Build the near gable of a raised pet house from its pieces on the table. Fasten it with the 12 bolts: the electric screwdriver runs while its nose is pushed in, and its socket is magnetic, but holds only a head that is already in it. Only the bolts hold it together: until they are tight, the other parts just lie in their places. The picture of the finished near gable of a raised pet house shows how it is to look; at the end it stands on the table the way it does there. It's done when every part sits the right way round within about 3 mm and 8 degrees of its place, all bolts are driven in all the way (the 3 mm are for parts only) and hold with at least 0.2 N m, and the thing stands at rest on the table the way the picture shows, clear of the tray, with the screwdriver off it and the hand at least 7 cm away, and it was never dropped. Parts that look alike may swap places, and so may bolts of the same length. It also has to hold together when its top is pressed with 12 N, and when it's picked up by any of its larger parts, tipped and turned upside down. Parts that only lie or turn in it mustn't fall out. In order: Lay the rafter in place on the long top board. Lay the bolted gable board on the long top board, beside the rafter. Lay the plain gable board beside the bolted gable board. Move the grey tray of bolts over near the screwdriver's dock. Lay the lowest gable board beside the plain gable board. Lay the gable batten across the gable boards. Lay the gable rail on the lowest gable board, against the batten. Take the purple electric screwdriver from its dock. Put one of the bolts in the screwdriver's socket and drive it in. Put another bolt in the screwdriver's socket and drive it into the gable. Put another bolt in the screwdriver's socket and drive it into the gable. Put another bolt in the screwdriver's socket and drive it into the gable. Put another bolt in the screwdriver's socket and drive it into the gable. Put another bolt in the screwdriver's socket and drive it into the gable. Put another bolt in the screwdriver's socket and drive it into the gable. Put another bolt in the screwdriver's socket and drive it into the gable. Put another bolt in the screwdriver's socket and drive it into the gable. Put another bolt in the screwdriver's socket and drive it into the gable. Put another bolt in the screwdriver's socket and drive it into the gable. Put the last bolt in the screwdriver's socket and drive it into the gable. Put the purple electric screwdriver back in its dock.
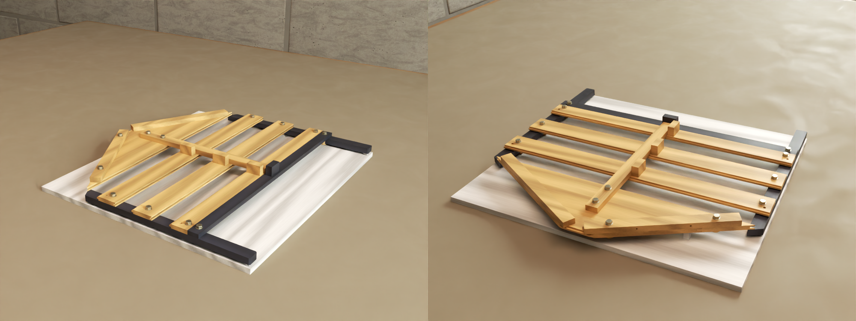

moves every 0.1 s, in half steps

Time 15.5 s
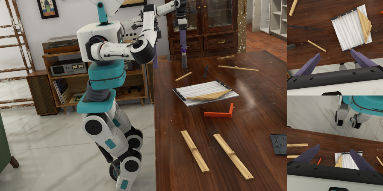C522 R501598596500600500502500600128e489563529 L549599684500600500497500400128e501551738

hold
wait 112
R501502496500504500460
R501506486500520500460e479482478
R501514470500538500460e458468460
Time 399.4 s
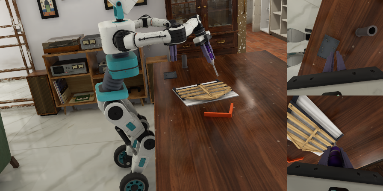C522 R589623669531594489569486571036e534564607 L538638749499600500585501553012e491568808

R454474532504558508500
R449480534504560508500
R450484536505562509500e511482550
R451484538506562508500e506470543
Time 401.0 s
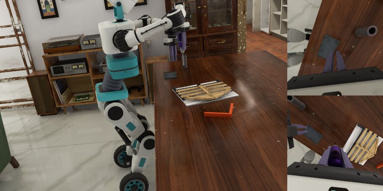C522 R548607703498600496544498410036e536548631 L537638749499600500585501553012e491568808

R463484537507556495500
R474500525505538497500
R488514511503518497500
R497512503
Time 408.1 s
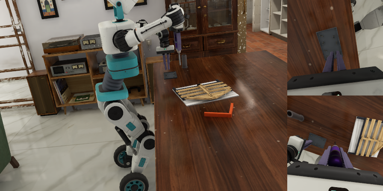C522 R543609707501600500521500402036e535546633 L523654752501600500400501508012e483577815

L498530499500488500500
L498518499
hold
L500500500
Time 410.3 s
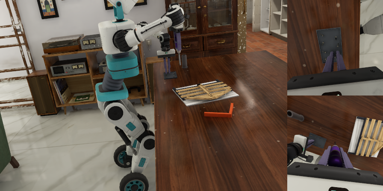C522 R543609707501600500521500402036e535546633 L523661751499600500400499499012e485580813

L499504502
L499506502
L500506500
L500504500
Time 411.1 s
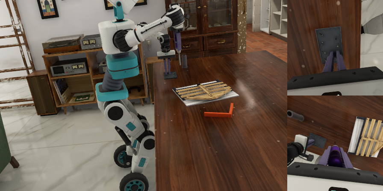C522 R543609707501600500521500402036e535546633 L523663752499600500400499499012e484581813

L500504503
hold
L500502500
L500502500500500500495
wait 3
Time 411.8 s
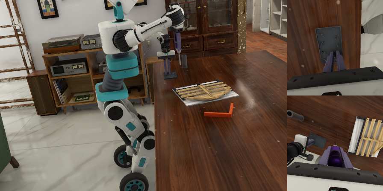C522 R543609707501600500521500402036e535546633 L523663752499600500400499499008e484581814

L497502500500500500497
L497502500500500500497
hold
hold
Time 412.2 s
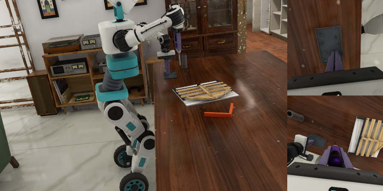C522 R543609707501600500521500402036e535546633 L523663752500600500400500499002e484581814

hold
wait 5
L500494500
L499478502
L500464500500506500500
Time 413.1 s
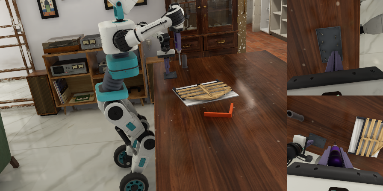C522 R543609707501600500521500402036e535546633 L523660752499600500400499499002e484581814

L504464495503520500500
L512472489507540498500e524476483
L520482482513566497500
L523488478515588494500
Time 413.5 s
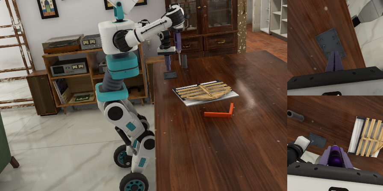C522 R543609707501600500521500402036e535546633 L526655749502600506407500538002e488576811

L526492475515596491500
L527490473512596489500
L527490470510596488500e514480486
L528490466507598485500
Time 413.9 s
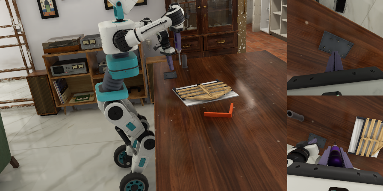C522 R543608707501600500521500402036e535546633 L532652743517598508457500590002e494573806

L529490464504598483500
L528490466501596483500
L526488465498596483500e480488522
L526488462495598483500
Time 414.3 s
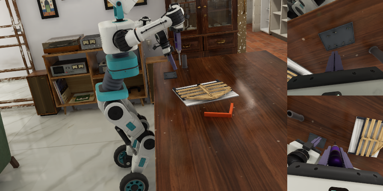C522 R543608707501600500521500402036e535546633 L538650735530595491529500596002e491570808

L523488459493598484500
L518490458489594486500
L516490459484586485500
L513490459477576484500
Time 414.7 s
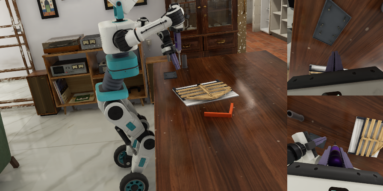C522 R543609707501600500521500402036e535546633 L543648726524589462583501556002e487572812

L508490458465564479500
L505488455454550478500
L503488456445534479500e452590518
L501490457438522481500
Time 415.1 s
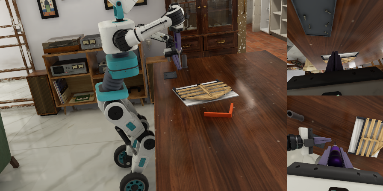C522 R543608707501600500521500402036e535545633 L544645716518565427597501525002e479585816

L499490460433514481500
L499488460430510482500
L499486466437506485500
L497486475452506489500
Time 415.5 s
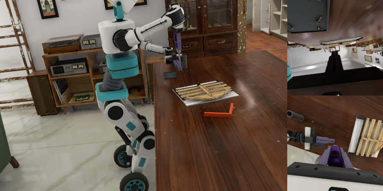C522 R543609707501600500521500402036e535545633 L544643709518522404598500519002e469610811

L497490485469504493500
L498494493
hold
hold
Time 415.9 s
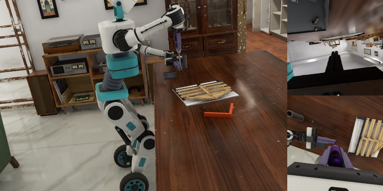C522 R543609707501600500521500402036e535545633 L544642708518513402598500518002e467616807

hold
hold
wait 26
R501498496504500501500
R502498488513500503500
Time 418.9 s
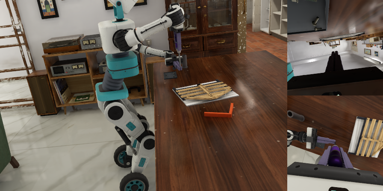C522 R543609707500600502521502402036e535546632 L544642708517513402598500517002e467616807

R502498481520500504500
R505502475523500503500
R505504475525500505500
R502506478523500506500
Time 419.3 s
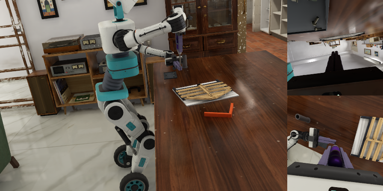C522 R544610702497598520521521404036e535551616 L544642707517513402598500517002e467616807

R501504483517500504500
R502504488510500503500
R501502496 L500500500
R498502499
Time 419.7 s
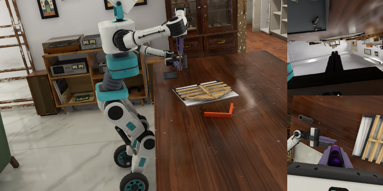C522 R544611700495596527520527406036e533555609 L544642707517513402598500517002e467616807

R499502502
R499502502
hold
R499500502
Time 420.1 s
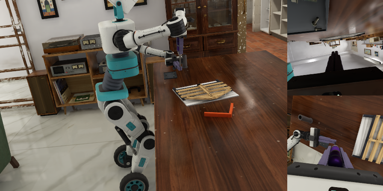C522 R544611700495596527521527406036e533555609 L544642707517513402598500517002e467616807

R498498506496500499500
R497496513488500498500
R496494520483494496500
R494494523479488494500
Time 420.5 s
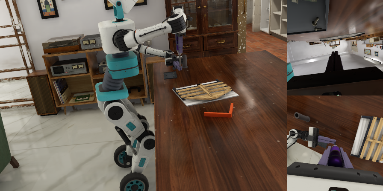C522 R544611703497599516524516404036e535552617 L544642708517513402598500517002e467616807

R492496522481472492500
R494496521481450492500
R497498516484434495500
R500498510490424497500
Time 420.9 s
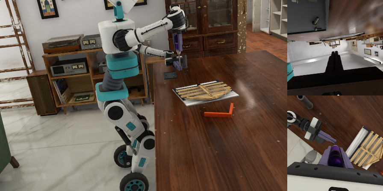C522 R543610707500600500561500420036e536549631 L544642708517513402598500517002e467616807

R500498503496420499500
R501498498500418500500
R501500498502420501500
R500500500502424501500
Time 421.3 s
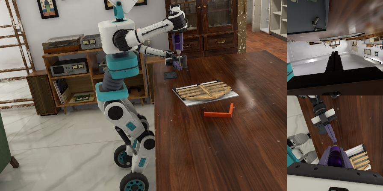C522 R543610707500600499595499470036e537551633 L544642707517513402598500517002e467616807

R500498500502432501500
R502498501502440501500
R502498501502456501500
R500498500500476500500
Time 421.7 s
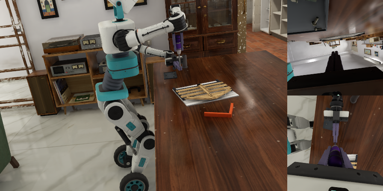C522 R544610707500600499600500509036e537553633 L544642707517513402598500517002e467616807

R499498502500490500500
hold
hold
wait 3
R500496500
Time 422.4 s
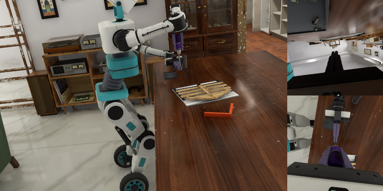C522 R544610707500600499599500511036e537553633 L544642707517513402598500517002e467616807

hold
R500496500
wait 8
R500496500
hold
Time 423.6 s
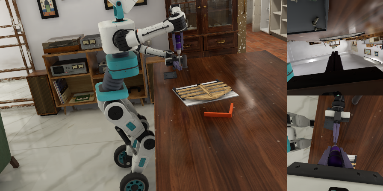C522 R544610707500600499599500511036e537553633 L544642707517513402598500517002e467616807

hold
hold
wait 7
R500492500500504500500
R497486500500510500500
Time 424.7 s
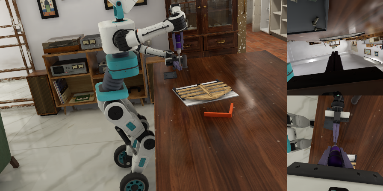C522 R544609707500600499600500509036e537553633 L544642707517513402598500517002e467616807

R497486500500530500500e496484499
R500490500500552500500
R500494500500568500500
R499494502500576500500
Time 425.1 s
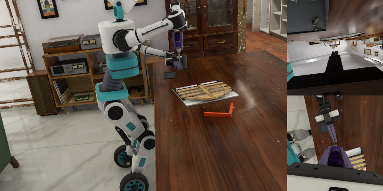C522 R543607707500600499595500467036e537550633 L544642707517513402598500517002e467616807

R499494502500578500500
R500494500500576500500
R500496500500562500500
R500496500500544500500
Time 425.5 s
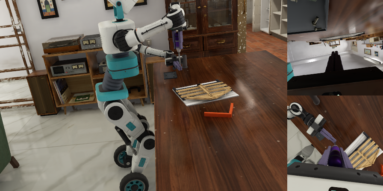C522 R543607707500600500566500425036e536548633 L544642707517513402598500517002e467616807

R500496500500524500500
hold
R500498500500502500500
hold
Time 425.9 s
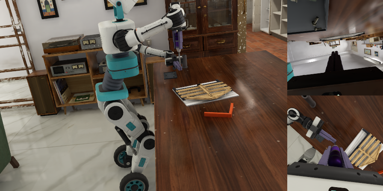C522 R543607707499600500561500420036e536547633 L544642707517513402598500517002e467616807

hold
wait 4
R498498499501500498500
R501500493507500501500
R503500484514500501500
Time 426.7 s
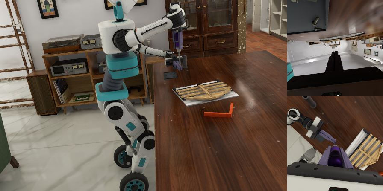C522 R544607706499600503561503421036e536548631 L544642708517513402598500517002e467616807

R505504478520500504500
R505508475523500506500
R505510475523500506500
R503512477522500505500
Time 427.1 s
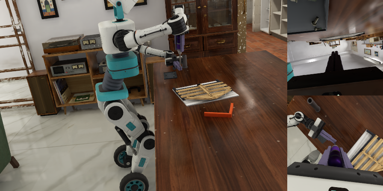C522 R545609701496598521560519423036e535554616 L544642707517513402598500517002e467616807

R503508484516500503500
R502506491509500502500
R500504497
R498504499
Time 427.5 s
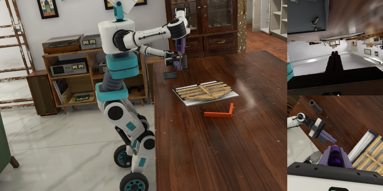C522 R545611699495596527560524424036e533558609 L544642707517513402598500517002e467616807

R499502502
R499502502
hold
R499500502e498494499
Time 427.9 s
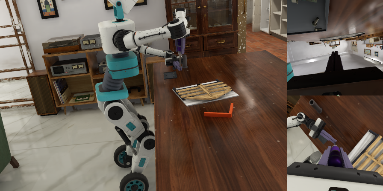C522 R545612700494596527560525424036e534558609 L544642707517513402598500517002e467616807

R498498509494500498500
R497494516485500496500
R495494522479494494500
R497496523478484492500
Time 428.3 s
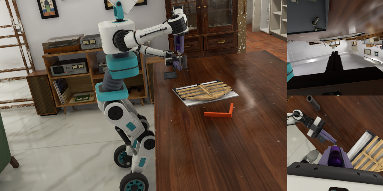C522 R544611703497599514563513424036e535554617 L544642708517513402598500518002e467616808

R496496520478464492500
R498496519481446492500
R499496514488432493500
R499498507493422497500
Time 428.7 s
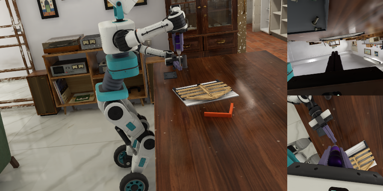C522 R544611707500600500590500457036e537551631 L544642708517513402598500518002e467616808

R500498503498418499500
R502498501500418500500
R502496501500422500500
R502496501500426500500
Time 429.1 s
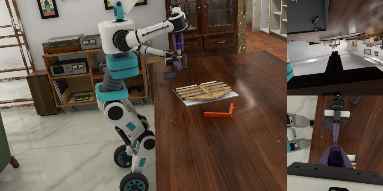C522 R544611707500600499599500517036e537553633 L544642707517513402598500518001e467616808

R502498501502434501500
R502498501502444501500e500500497
R500498500501462498500
R500496500501480498500
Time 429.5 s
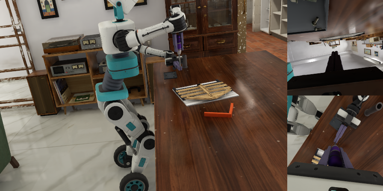C522 R544611707501600499586500550036e538554633 L544642707517513402598500518001e467616808

hold
hold
hold
hold
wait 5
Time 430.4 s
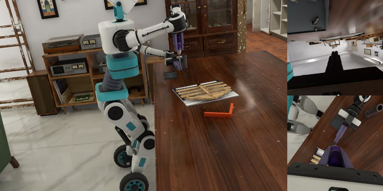C522 R544611707500600499586500552036e538554633 L544642707517513402598500518001e467616808

hold
hold
hold
hold
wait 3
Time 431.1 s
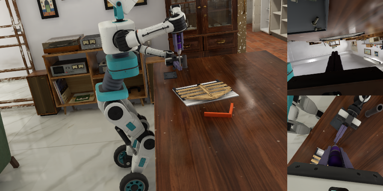C522 R544611707500600499586500552036e538554633 L544642707517513402598500518001e467616808

R502496501
R502494501
hold
hold
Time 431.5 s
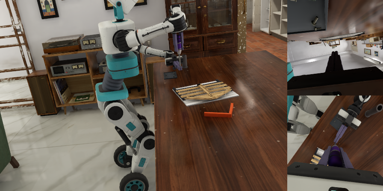C522 R544610707500600499586500552036e537554633 L544642708517513402598500517001e467616808

hold
hold
hold
hold
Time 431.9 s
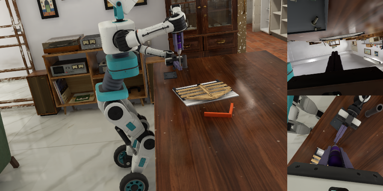C522 R544610707500600499586500552036e537554633 L544642707517513402598500517001e467616808

hold
hold
hold
R500496500
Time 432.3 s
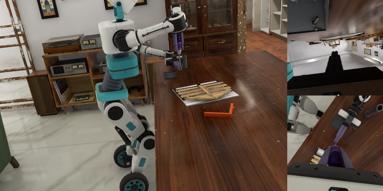C522 R544610707500600499586501552036e537554633 L544642707517513402598500518001e467616808

hold
hold
L498502499500500500515
L498502499500500500511
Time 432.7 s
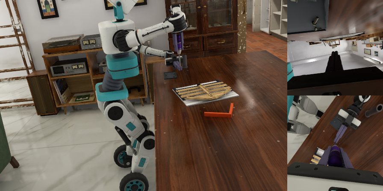C522 R544610707500600499586500552036e537554633 L544642707517513402598500518001e467617807

hold
hold
hold
hold
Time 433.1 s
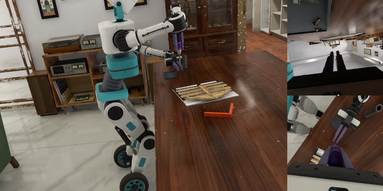C522 R544610707501600500586500552036e537554633 L544642707517513402598500517012e467617807

R500496500 L502498504
R498484499 L499498514503500500500
R497474495500508500500 L498498524512500502500
R492482481500526500500 L499504527531498507500
